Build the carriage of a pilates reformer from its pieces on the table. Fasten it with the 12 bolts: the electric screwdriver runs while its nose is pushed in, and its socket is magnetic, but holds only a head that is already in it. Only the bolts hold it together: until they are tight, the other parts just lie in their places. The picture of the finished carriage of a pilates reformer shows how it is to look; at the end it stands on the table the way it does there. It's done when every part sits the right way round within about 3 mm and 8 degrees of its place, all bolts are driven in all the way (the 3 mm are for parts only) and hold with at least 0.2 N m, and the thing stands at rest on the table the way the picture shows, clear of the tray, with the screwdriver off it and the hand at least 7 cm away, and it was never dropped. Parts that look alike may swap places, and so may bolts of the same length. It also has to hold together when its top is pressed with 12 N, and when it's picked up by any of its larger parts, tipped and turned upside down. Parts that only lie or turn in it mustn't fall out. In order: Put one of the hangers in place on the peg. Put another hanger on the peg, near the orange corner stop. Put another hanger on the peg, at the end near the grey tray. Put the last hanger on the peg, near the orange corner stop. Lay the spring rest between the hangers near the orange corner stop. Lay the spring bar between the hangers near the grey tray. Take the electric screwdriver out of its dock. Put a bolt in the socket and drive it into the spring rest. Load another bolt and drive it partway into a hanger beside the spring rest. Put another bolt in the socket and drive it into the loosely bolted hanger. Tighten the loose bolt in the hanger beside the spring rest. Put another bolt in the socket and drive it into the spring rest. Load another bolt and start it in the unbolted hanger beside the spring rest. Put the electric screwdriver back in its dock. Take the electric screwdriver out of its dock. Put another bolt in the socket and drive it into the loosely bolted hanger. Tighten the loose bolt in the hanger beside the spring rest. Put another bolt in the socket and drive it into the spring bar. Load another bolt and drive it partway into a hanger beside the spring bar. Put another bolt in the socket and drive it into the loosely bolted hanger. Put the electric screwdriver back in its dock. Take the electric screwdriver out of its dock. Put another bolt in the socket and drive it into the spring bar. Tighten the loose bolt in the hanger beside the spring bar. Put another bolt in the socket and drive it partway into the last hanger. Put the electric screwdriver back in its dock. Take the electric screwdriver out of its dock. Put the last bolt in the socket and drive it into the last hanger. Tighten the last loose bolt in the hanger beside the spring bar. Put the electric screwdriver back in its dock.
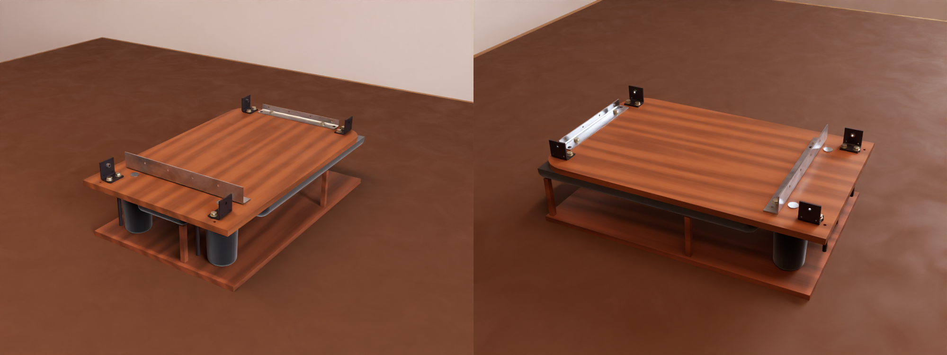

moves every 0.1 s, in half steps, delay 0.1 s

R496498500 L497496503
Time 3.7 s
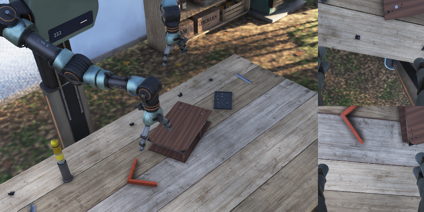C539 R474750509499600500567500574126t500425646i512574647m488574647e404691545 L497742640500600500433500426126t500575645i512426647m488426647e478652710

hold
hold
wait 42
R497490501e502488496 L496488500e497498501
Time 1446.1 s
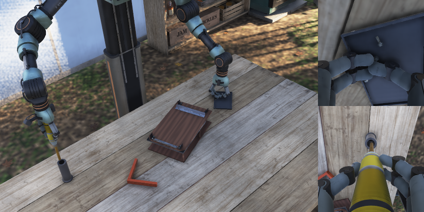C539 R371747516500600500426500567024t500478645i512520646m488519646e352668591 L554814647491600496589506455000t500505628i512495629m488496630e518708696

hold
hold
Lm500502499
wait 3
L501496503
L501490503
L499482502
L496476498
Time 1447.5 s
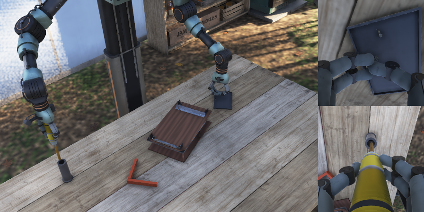C539 R371747516500600500426500567024t500478645i512520646m488519646e352668591 L554808645491600495589506455000t500505629i512496630m488496630e514710700

hold
hold
hold
hold
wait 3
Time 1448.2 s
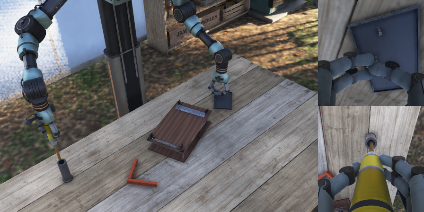C539 R371747516500600500426500567024t500478645i512520646m488519646e352668591 L554808645491599495589506455000t500505629i512496630m488496630e514710700

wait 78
R506492507501498498500 L499496502500496500500
R517486516502494494500 L496492498501484503500
R533486529506492492500 L493490495500468504500
R553502544510488487500 L490488492501454507500
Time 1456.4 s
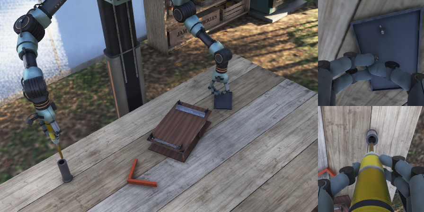C539 R375746519504600502424501565024t500478645i512520646m488519646e350666591 L553807644490599495594507466000t500505629i512496630m488496630e514710700

R568518554511484483500 L488488493502444512500
R578528558511482479500 L487488490502438512500
R581528560511482479500 L485488489502436512500
R584526558511482479500 L481486488504436512500
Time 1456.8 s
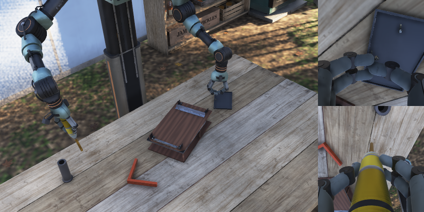C539 R391752530517598512417508555024t500479645i512520646m488519646e352673594 L550804642485598491598516511000t500505629i512496630m488496630e513710701

R584522558509482478500 L483486489505436515500
R582520558508482480500 L485488489505438515500
R580518557508484480500 L487488490507438516500
R585516557507484479500i500478491 L485486489507436516500
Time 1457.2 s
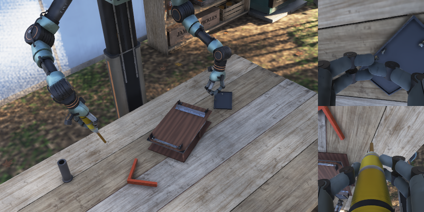C539 R410758543530593521412518544024t500479645i512520646m488519646e357683599 L546802639480597486580524556000t500505629i512496630m488496630e511711702

R585514557507484479500 L486486488507438516500
R587510557507484477500 L483488489508438518500
R586506555507484479500 L485488489509438519500
R589502556505484478500 L485488489509438519500
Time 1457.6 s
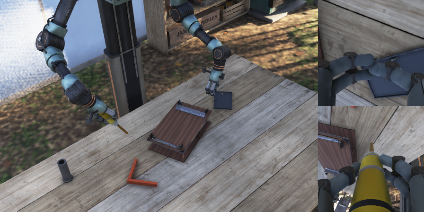C539 R429761555542586530411531534024t500479645i512520646m488519646e366693604 L543799636475595482541527587000t500505629i512496630m488496630e511711702

R587500556503484477500 L485490489509440519500
R588496560503484477500 L484488491511440520500
R585492561505486478500 L484484491513440521500
R588492560503486477500 L485484489513440521500
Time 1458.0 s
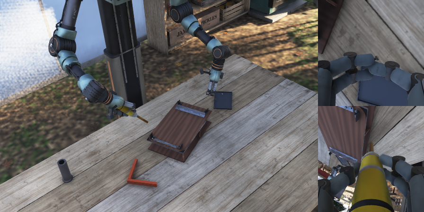C539 R449761567551577538414545525024t500479645i512520646m488519646e376701610 L539797633471593478495522598000t500505629i512496630m488496630e509711702

R589490558503486477500 L486486488512440522500
R589486556504486476500 L487486490514440523500
R586486555501486477500 L487484490514442523500
R585486557501486477500 L485484489514442523500
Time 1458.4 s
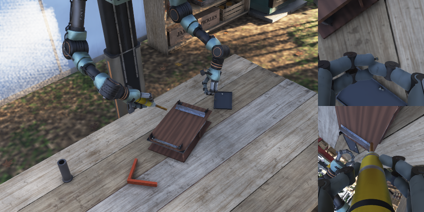C539 R469759579559566545421559517024t500479645i512520646m488519646e388708617 L536794630466590473450507586000t500505629i512496630m488496630e509711702

R585486561501488477500 L485484489515442526500
R584490563501488477500 L482484491517442527500
R583496560501488477500 L482484491517444527500
R577508555500490478500 L482484491519444527500
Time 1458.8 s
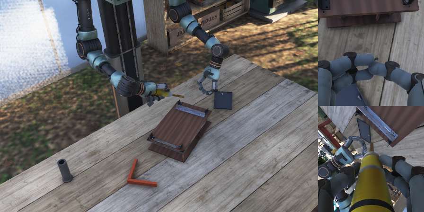C539 R488757592566555552432572510024t500479645i512520646m488519646e402711624 L532791627462587469419485556000t500505629i512496630m488496630e508711703

R563520547501492483500 L485484489519446527500
R541524532500494489500 L485486489520448525500
R518522514498498495500 L484488491517456522500
R504510506 L488492493512466518500
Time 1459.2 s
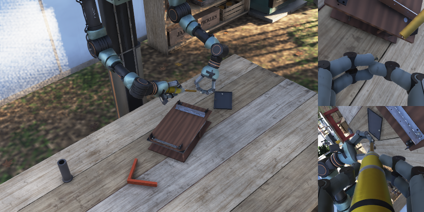C539 R498763599568549555438578507024t500479645i512520646m488519646e411712627 L529788625458584466409462518000t500505629i512496630m488496630e506712703

Rm500480492 L493496497508478512500
L496498500504490506500
hold
hold
